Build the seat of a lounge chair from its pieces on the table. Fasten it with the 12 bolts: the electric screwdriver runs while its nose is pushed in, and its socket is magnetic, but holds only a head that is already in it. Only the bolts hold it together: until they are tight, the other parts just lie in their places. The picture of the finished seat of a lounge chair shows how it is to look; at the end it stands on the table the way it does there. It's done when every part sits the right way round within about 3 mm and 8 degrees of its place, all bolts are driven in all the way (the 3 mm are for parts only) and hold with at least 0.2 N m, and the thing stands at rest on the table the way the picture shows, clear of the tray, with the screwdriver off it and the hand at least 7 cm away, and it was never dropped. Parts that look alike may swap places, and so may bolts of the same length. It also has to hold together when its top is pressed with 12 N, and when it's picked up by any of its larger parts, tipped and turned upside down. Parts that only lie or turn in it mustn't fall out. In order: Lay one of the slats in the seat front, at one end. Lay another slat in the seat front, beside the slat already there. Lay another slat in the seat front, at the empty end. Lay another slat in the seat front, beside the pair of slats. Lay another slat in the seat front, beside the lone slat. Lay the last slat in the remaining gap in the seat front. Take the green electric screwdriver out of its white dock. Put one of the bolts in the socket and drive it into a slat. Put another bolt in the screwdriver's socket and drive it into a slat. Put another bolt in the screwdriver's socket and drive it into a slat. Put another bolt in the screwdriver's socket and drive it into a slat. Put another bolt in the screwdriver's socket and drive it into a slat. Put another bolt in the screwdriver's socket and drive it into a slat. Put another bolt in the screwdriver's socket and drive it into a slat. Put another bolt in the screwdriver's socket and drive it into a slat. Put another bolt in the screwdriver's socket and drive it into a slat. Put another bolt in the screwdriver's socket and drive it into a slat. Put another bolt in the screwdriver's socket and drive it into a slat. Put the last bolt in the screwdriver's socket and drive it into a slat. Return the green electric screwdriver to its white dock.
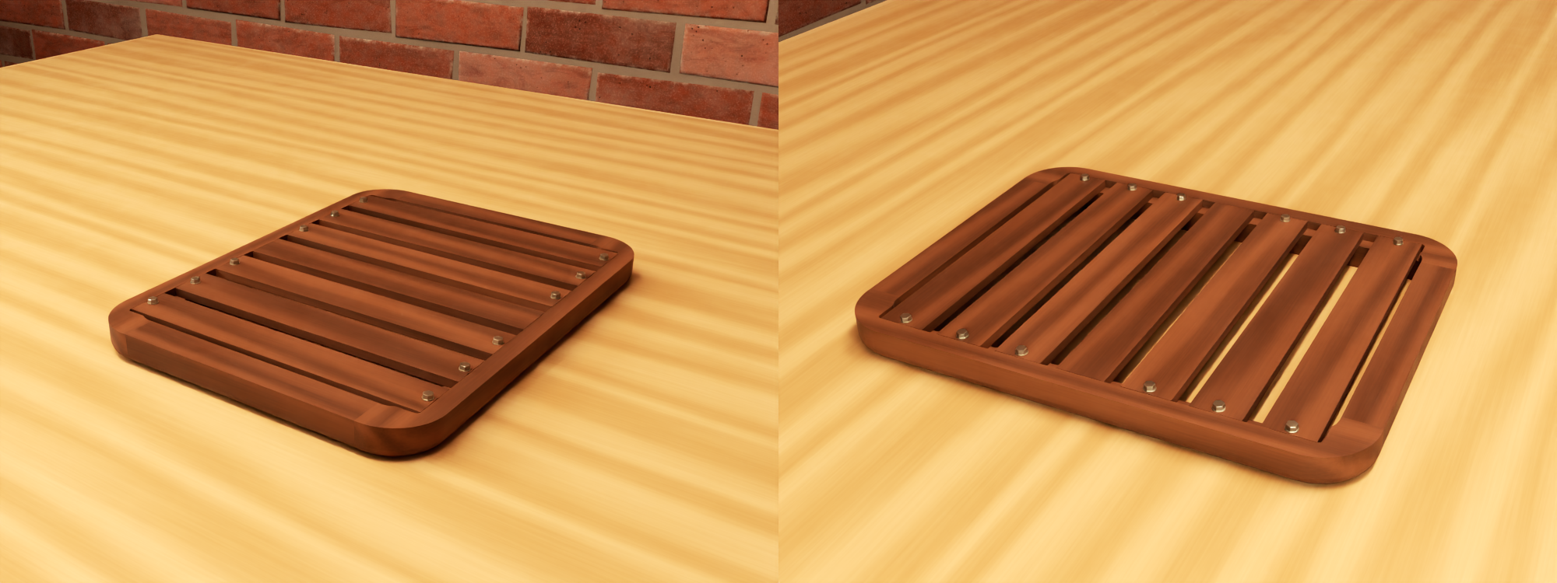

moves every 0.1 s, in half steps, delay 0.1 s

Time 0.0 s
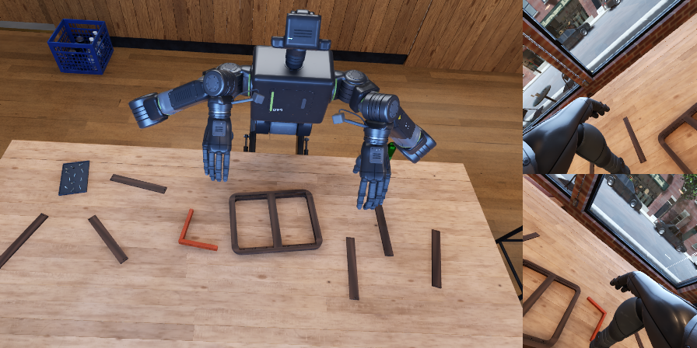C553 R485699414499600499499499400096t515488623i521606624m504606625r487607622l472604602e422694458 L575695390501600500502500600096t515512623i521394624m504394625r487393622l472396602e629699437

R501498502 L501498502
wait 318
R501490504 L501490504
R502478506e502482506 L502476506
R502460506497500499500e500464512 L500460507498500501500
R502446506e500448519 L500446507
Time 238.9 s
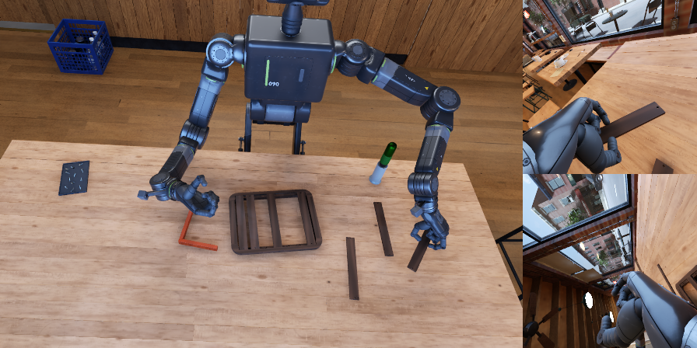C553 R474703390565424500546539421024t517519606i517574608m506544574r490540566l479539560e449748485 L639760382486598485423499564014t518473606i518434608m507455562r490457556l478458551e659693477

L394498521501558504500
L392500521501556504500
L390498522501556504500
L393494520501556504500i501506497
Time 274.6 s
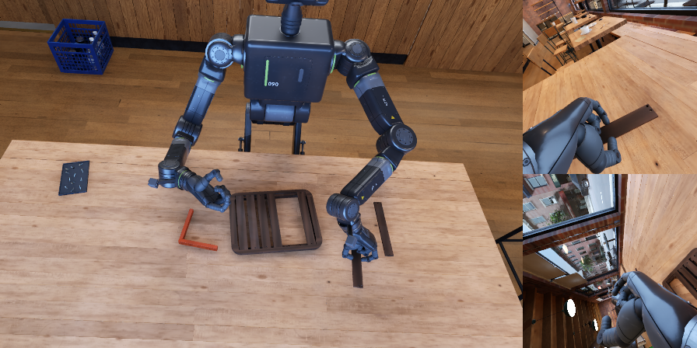C553 R490699393581442493534558426025t517519606i517574608m506544574r490540566l479539560e438744487 L586755367480595476402482510014t517473607i518433607m507455562r490457556l478458551e625702445

R598474522523500550500 L483428540489504560500
R594476522523498550500e467438428 L480434539489504560500e574500554
R594476522523500550500 L478436539487504561500
R598476522523500550500 L478438539487504561500
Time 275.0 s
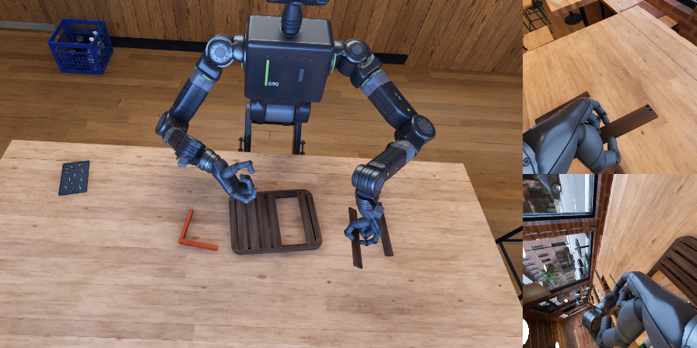C553 R511696397596474487512577437025t517519606i517574608m506544574r490540566l479539560e431733475 L581740375445578470416447515014t517473607i518433607m507455562r490457556l478458551e639702455

R604476520522500548500 L479440540487504561500
R607478521522500548500 L476442540487504561500i500505498
R608480523522502545500 L474442541488504563500
R606482524520502542500 L472442542488504563500
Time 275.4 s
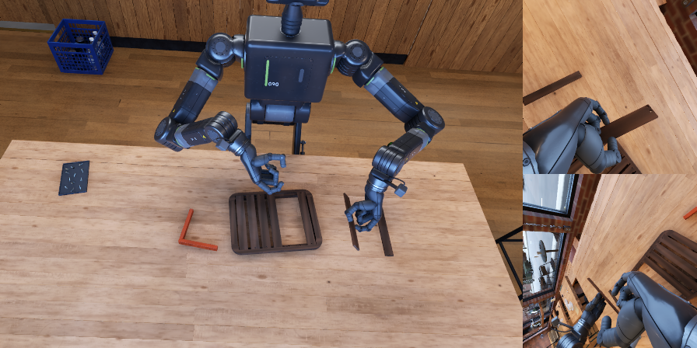C553 R532693400599508485486585449025t517519606i517574608m506544574r490540566l479539560e442718453 L575727382419548466444420522014t517473607i517433607m507455562r490457556l478458551e649705467

R604494520515500533500 L475442545487504561500e539506567
R601508515510498522500 L476444544486504559500
R580516512505500511500 L475442543486504559500
R554514510 L472440542487506561500
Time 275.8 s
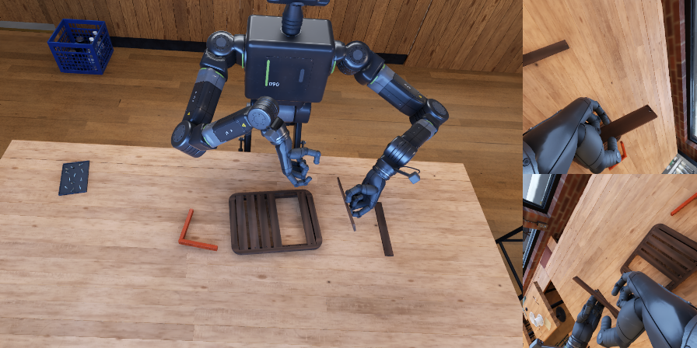C553 R553693403595529487468585458025t517519606i517574608m506544574r490540566l479539560e460709442 L571714390406508466480407530014t517473607i517433607m507455562r490457556l478458551e656706480

R526508507501500502500 L471440540487506561500
R510504505 L471444540488504558500
L474452534490502550500
R501500504 L479464526491502537500
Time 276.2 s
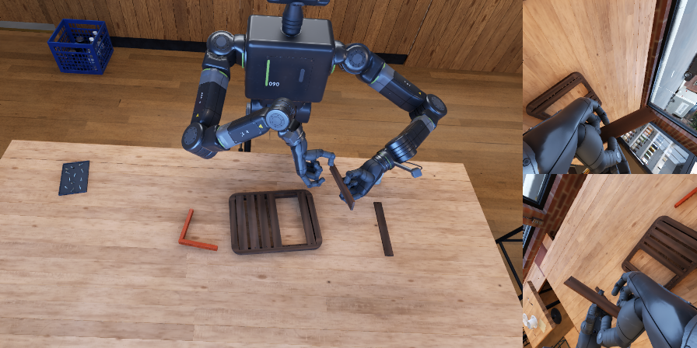C553 R559695404594530487467585458025t517519606i517574608m506544574r490540566l479539560e463709441 L566701398410469470519409538014t517473607i517433607m507455562r490457556l478458551e657711488

L485478514495502522500
hold
hold
Lt500494497
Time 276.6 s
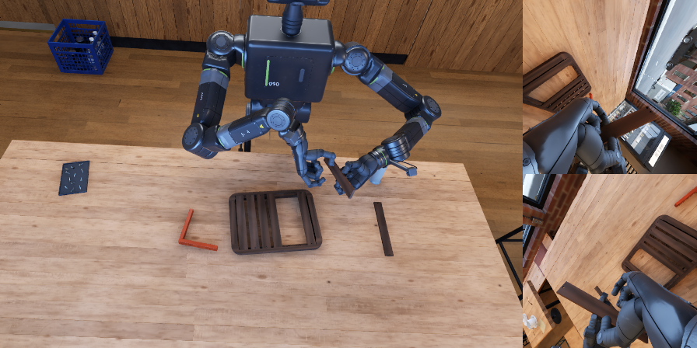C553 R559696404594530487467585458025t517519606i517574608m506544574r490540566l479539560e464709441 L565697401415456471531414540014t517473607i517433607m507455562r490457556l478458551e656714490

hold
hold
hold
hold
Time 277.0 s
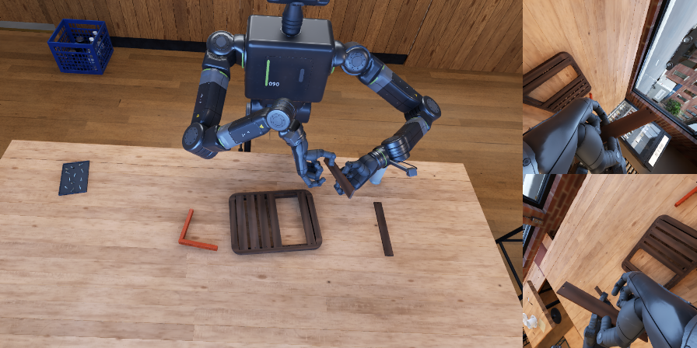C553 R559696404594530487467585458025t517519606i517574608m506544574r490540566l479539560e464710441 L565697401415456471531414540014t517472606i517433607m507455562r490457556l478458551e656714490

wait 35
Lt501494498
hold
hold
hold
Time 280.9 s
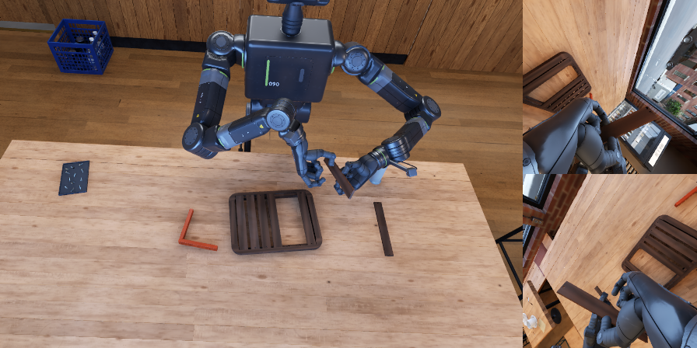C553 R559696404594530487467585458025t517519606i517574608m506544574r490540566l479539560e463710441 L565697401415456471531414540014t517472606i517433607m507455562r490457556l478458551e656714489

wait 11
R499498503
R508502504498504497500
R516508506497508495500
R524514508494510494500
R524512508494510494500
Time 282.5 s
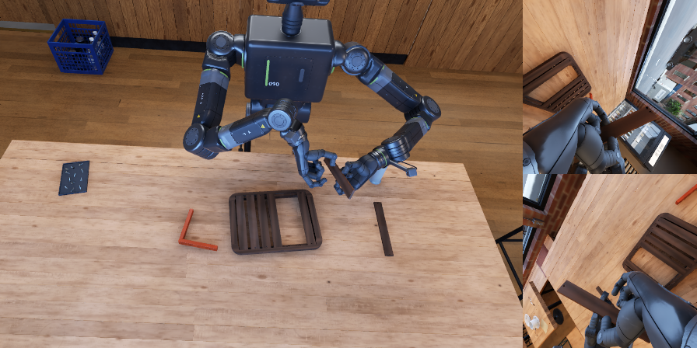C553 R561697404594528483467585458025t517519606i517574608m506544574r490540566l479539560e465712442 L565697401415456471531414540014t517472606i517433607m507455562r490457556l478458551e656714489

R523510506
R517506503499504498500
R513502501
R509502503
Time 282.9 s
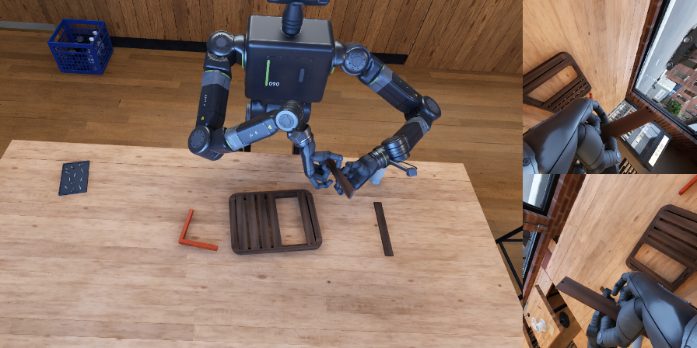C553 R566699405594526479467585458025t517519606i517574608m506544574r490540566l479539560e469713442 L565697401415456471531414540014t517472606i517433607m507455562r490457556l478458551e656714489

R505500504
hold
hold
Rt500501500i500498500
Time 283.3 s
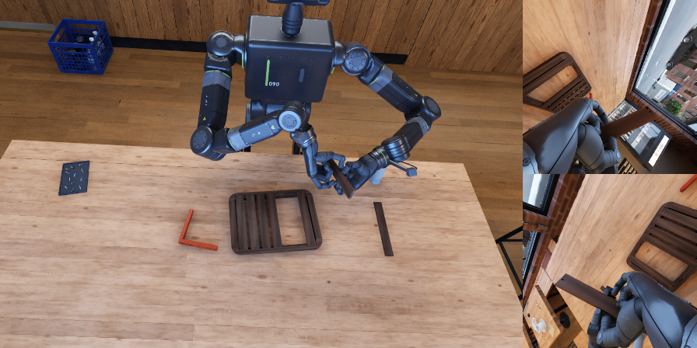C553 R567699405594526478467585458025t517519606i517574608m506544574r490540566l479539560e469713442 L565697401415456471531414540014t517472606i517433607m507455562r490457556l478458551e656714489

Rt500504500i500495500
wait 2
Rt500499500
Rt500501499i500498499m500500499l500500499
Rt500503499i500496499m500500497r500500497l500500497
